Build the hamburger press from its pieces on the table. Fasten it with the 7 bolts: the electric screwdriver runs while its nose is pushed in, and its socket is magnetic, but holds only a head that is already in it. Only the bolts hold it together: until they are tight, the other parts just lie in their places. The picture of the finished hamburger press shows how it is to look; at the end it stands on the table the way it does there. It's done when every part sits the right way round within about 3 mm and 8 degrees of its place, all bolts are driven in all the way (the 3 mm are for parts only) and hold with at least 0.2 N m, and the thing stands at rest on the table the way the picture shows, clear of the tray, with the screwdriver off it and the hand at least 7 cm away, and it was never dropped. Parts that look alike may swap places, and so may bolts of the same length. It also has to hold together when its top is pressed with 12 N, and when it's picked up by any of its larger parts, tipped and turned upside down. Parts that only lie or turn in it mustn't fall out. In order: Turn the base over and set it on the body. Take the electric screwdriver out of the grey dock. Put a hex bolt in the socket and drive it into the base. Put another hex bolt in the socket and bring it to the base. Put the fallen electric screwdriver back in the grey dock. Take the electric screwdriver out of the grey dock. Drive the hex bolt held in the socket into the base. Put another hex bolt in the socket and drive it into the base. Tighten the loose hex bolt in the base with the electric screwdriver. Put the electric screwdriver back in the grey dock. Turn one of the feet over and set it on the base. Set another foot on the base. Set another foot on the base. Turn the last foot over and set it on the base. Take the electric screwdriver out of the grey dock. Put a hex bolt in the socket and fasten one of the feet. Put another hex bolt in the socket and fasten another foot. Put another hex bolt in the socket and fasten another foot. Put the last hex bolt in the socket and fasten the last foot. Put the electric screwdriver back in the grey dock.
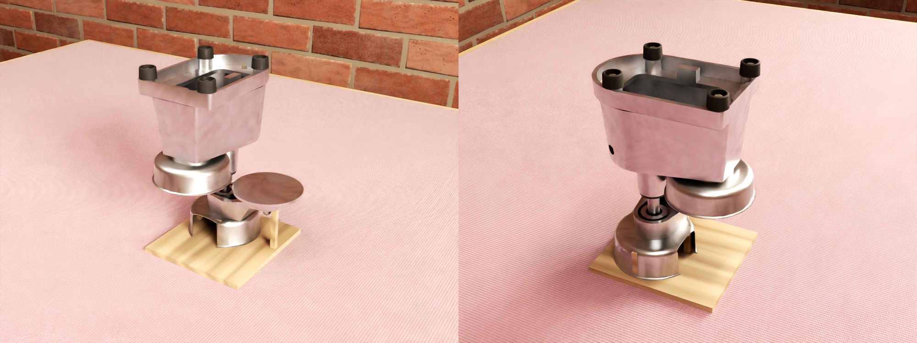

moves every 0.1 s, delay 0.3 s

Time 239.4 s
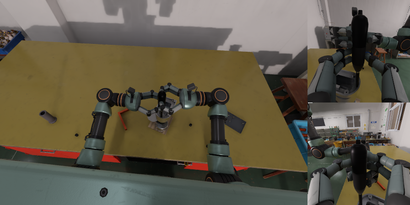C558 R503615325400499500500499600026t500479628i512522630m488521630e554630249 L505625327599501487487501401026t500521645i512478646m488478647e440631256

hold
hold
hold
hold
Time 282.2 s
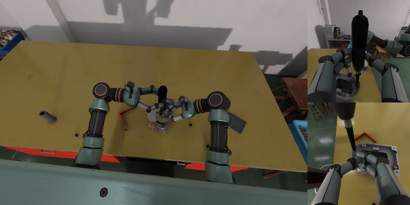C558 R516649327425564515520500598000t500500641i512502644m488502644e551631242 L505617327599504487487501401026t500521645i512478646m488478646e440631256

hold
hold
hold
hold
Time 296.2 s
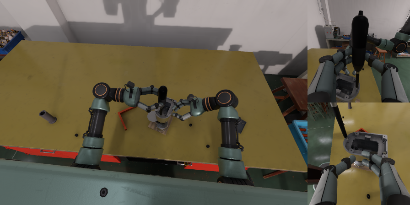C558 R526651330425564515520500598014t500484645i512515647m488515647e563631245 L505617327599504487487501401023t500520645i512480646m488480646e440631256

hold
hold
R500499498
R499499498
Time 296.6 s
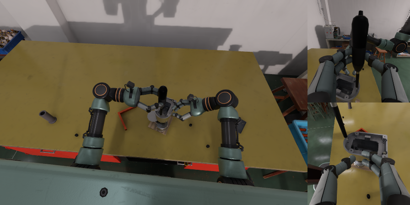C558 R526651330425564515520500598014t500484645i512515647m488515647e563631245 L505617327599504487487501401023t500520645i512480646m488480646e440631256

R499499497
R499499497
R499499496
R499498497
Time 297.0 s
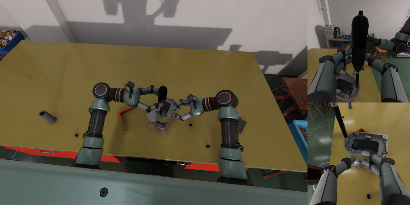C558 R526651330425564515520500598014t500484645i512515647m488515647e563631245 L505617327599504487487501401023t500520645i512480646m488480646e440631256

R499498497
R499498497
hold
hold
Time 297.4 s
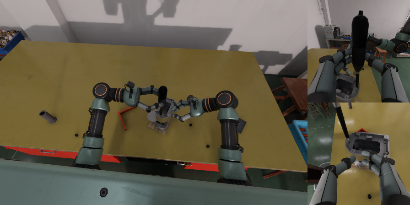C558 R525651329425564515520500598014t500484645i512515647m488515647e562631244 L505617327599504487487501401023t500520645i512480646m488480646e440631256

hold
hold
hold
hold
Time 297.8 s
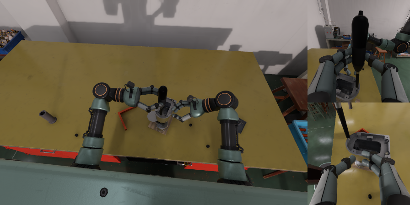C558 R525651329425564515520500598014t500484645i512515647m488515647e562631244 L505617327599504487487501401023t500520645i512480646m488480646e440631256

hold
hold
hold
hold
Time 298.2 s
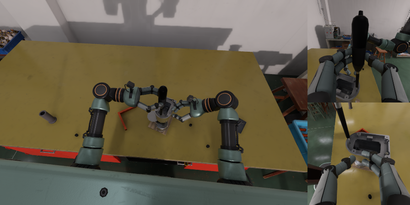C558 R525651329425564515520500598014t500484645i512515647m488515647e562631244 L505617327599504487487501401023t500520645i512480646m488480646e440631256

hold
hold
hold
hold
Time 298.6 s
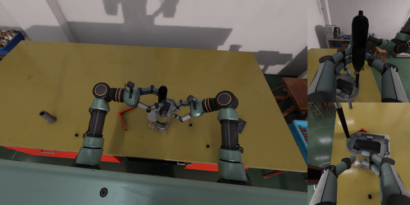C558 R525651329425564515520500598014t500484645i512515647m488515647e562631244 L505617327599504487487501401023t500520645i512480646m488480646e440631256

hold
hold
hold
hold
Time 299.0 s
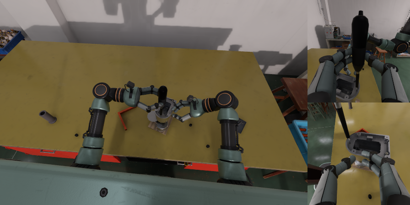C558 R525651329425564515520500598014t500484645i512515647m488515647e562631244 L505617327599504487487501401023t500520645i512480646m488480646e440631256

hold
hold
R499499499
hold
